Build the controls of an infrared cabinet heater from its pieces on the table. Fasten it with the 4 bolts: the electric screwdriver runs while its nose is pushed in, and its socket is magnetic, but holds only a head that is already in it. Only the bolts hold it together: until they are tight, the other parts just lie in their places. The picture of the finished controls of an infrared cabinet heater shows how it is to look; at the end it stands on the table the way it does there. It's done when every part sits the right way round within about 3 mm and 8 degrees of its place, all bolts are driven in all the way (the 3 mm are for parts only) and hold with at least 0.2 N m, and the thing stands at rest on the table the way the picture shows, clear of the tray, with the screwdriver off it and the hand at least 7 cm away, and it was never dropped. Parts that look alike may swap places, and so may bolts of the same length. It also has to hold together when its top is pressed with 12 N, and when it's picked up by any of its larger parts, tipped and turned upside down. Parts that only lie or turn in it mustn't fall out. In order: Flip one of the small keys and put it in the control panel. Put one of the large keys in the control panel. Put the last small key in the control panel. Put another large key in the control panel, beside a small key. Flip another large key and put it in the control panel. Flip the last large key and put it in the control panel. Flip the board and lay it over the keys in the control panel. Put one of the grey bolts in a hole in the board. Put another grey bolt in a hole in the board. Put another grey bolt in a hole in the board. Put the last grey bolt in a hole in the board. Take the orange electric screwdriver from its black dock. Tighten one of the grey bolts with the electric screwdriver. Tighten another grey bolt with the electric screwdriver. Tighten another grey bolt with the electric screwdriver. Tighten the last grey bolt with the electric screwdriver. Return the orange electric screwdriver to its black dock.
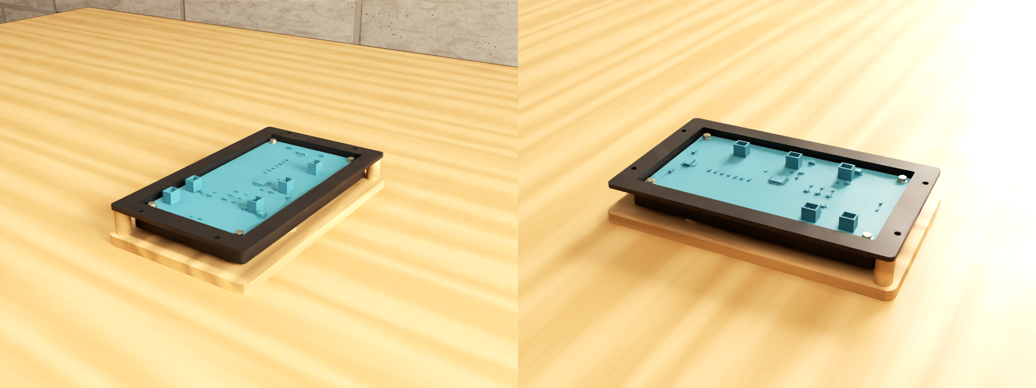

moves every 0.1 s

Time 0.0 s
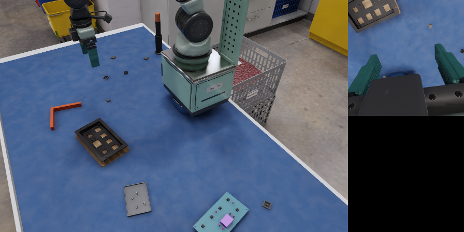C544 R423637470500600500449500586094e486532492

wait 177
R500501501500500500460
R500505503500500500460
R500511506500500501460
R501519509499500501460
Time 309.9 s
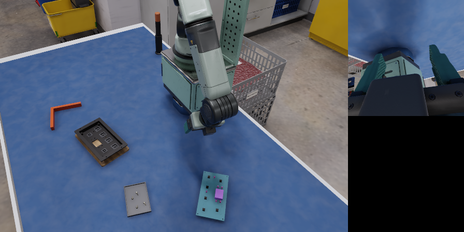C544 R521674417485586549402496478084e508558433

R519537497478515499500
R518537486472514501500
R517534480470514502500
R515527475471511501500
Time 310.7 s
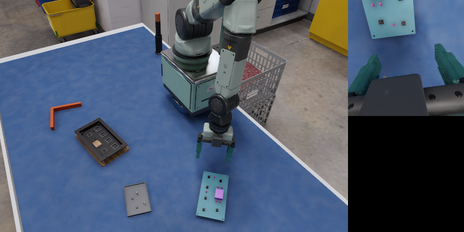C544 R533697403492598484401495515094e546562435

R508510473479504501500
R505511480485503501500
R502512490492501501500
R499511496
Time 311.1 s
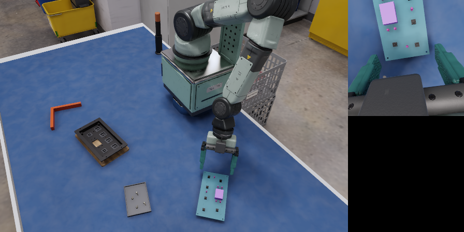C544 R536703394491591460402500522094e566574437

R499506499
R500502500
hold
hold
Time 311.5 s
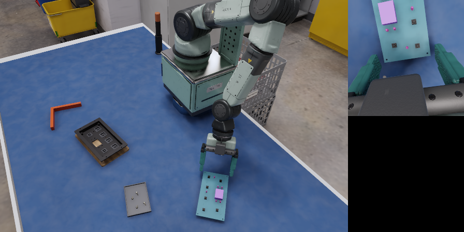C544 R536704393491591459402499521094e567576437

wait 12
R500501500
R500503500
R500506499499500500500
R500507499
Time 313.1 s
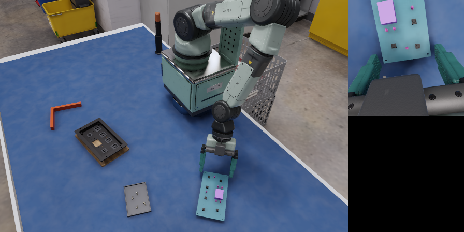C544 R536706393490591459402499521094e567577436

R501506499499500499500
R501505499
R500505500
R500505500
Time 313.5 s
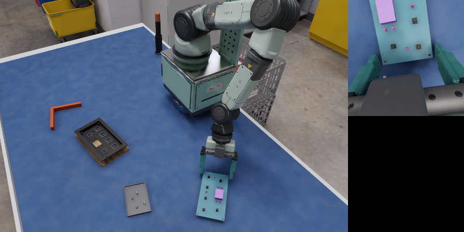C544 R536708393491590458402500521094e568580435

R500505500
R500505499
R500504499
R500504500
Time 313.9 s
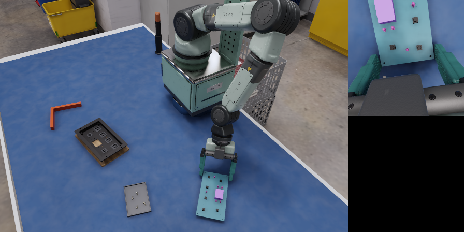C544 R536710393491590458402501521094e568582435

hold
hold
R499500500500501500460
R499500500500501500460
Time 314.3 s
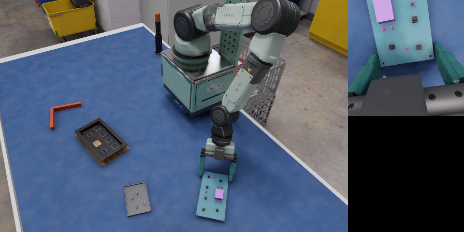C544 R536711393491590458402501522094e568582434

R500500500500500500460
R500500500500500500460
R500500500500500500490
R500500500500500500490
R500500500500500500490
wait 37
R500500500501500500500
R501497500503500500500
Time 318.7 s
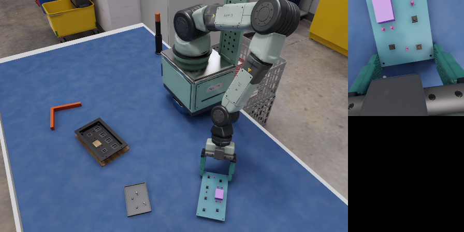C544 R536711393491591458402501522090e568582434

R501493500506500499500
R500491500508500498500
R500490500508500498500
R500489500508500498500
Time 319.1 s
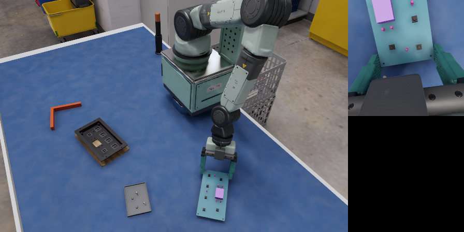C544 R536708393493594468403500522090e558575432

R499488499509500498500
R498487499509500498500
R497486499510500498500
R497486499510499497500
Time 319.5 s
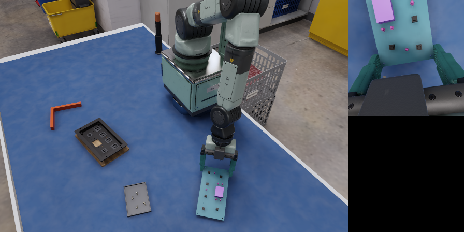C544 R536703393495597478402500522090e541567429

R497486498511500497500
R497486499511500497500
R496487499511500497500
R495487498512500497500
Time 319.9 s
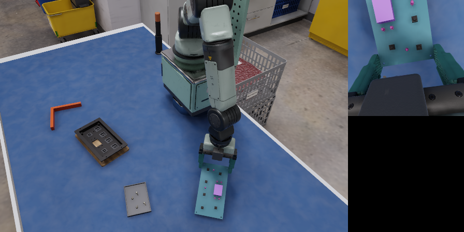C544 R534696392499600496402500522090e520564427

R495487498512500497500e463506497
R495486498512499497500
R494484497512497497500
R494484497513494497500
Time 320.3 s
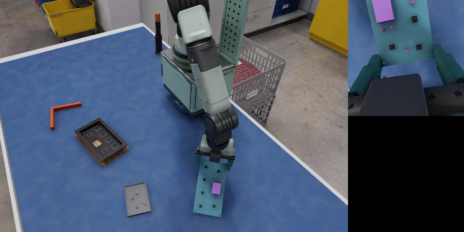C544 R532690391503599514402500520090e506567427

R494484498514491498500
R494484498514489499500
R493485497513486499500
R492485496513484499500
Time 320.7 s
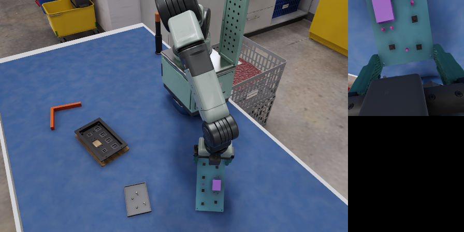C544 R529683390501594533400500504090e502572424

R492486497514481501500
R492486497514479502500
R492487496514478503500
R492488496514476504500
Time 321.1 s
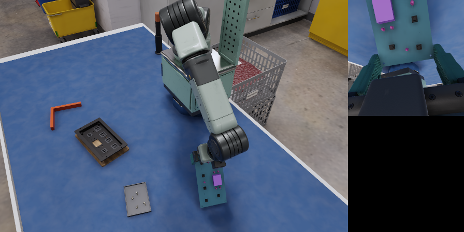C544 R526677389487586550403500475090e506579420

R492489497513475505500
R492489497513473507500
R492490496512473508500
R492492496511473509500
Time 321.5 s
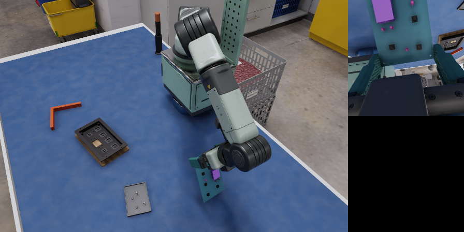C544 R523673387464575556416500445090e516586416

R491493496510473510500
R491495496509473510500
R492496496508474511500
R493496496507475512500e517500501
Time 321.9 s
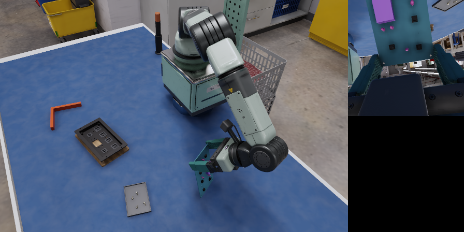C544 R519670385431558543447500415090e525587416

R494497497506476512500
R494499497504477512500
R495499497503478512500
R496500497503480512500
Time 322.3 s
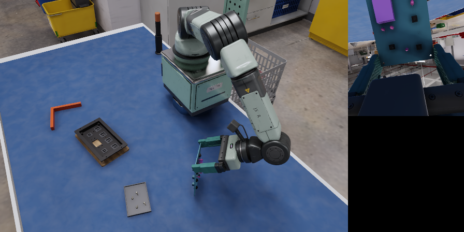C544 R517670384413544523474500403090e532587417

R496500497502482512500
R496501497501484511500
R497502498500486511500
R497502499500488511500
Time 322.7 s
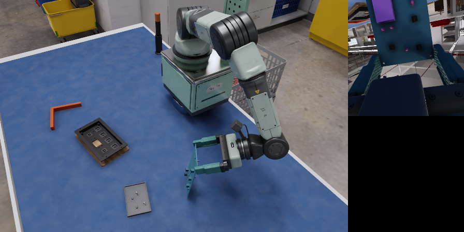C544 R515670383403526498502500400090e539588418

R498502499500490510500
R498503499499492509500
R498504499499494509500
R499504500499495509500
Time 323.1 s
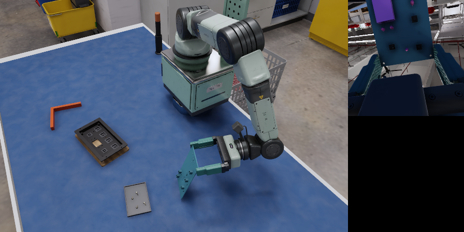C544 R514671382402513486514500401090e544592418

R500503499499496509500e514514501
R500504500499497508500
R500503500498499507500e515512502
hold
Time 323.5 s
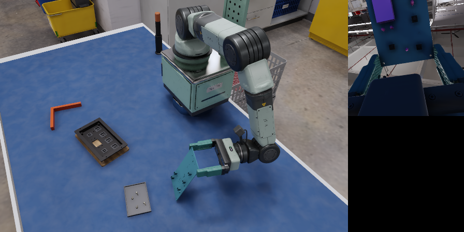C544 R514673382402501481519500402090e549598418

hold
hold
hold
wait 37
R500501500500500501505
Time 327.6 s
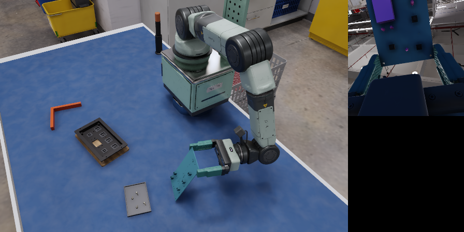C544 R514673382402500482518500402090e550598419

R500503500e506503502
R500505500
R500506500e509504503
R501506500500500499500
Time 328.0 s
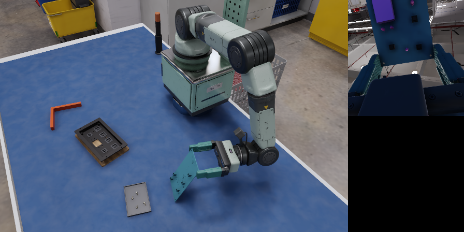C544 R514675382402499482518500402090e553600419

R504505501
R505505501501500498500
R508506501501499497500
R509507501501500496500
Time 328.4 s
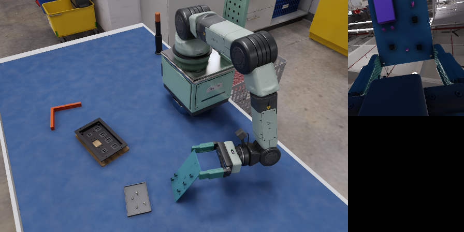C544 R515676383402500482518500402090e554601420

R511508501500500496500
R512510501500500495500
R513511502501499495500
R512512502501499495500
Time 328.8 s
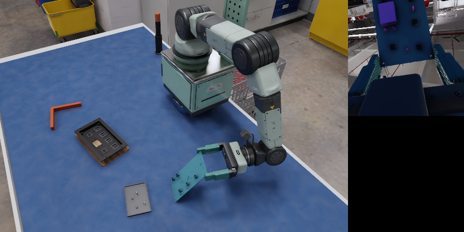C544 R521680383402507482518501402090e556602420

R512513503500499495500
R512515503500500494500
R512516503501500494500
R512516502501500494500
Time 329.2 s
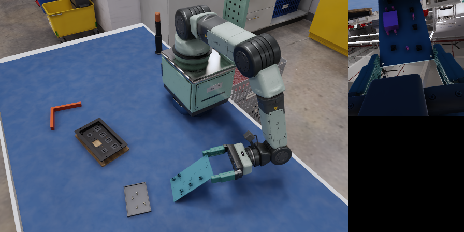C544 R526685385403514482519500402090e557604421

R512516502501500494500
R511516502501500494500
R511517502501500494500
R510517502501500495500
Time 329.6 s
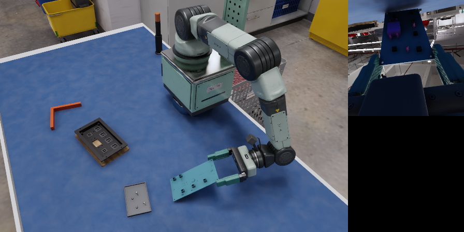C544 R531692385404522482519500402090e558607421

R509517502501500495500
R509517502501500494500
R508516501501500494500
R506515501501500495500
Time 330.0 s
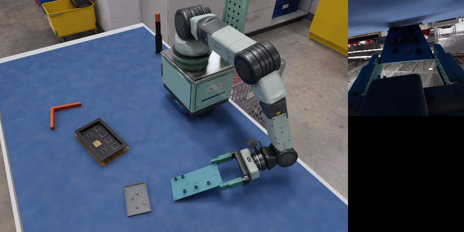C544 R535699386406530482519500402090e559610421

R504515501501500495500
R503514501500500495500
R502512500500500496500
R502510500501500496500
